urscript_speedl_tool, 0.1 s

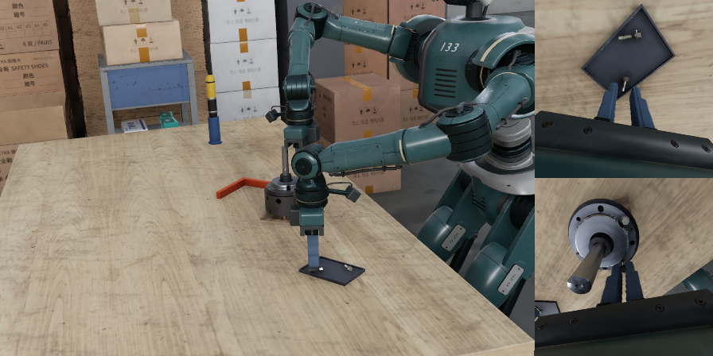R 59 546 1639, 2 100 -1, 39 0 92, 7. L 61 624 1298, 0 100 0, -8 0 -100, 20. Base. Camera 660, -2 32 95, 100 6 0

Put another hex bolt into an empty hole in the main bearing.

speedl(in_tool([0.017, -0.002, 0.000, 0.00, 0.00, 0.00]), a=5) # right
rq_move(255) # right
speedl(in_tool([0.000, 0.000, 0.000, 0.00, 0.00, 0.00]), a=5) # left
rq_move(209) # left
set_base([0.000, 0.000, 0.00])
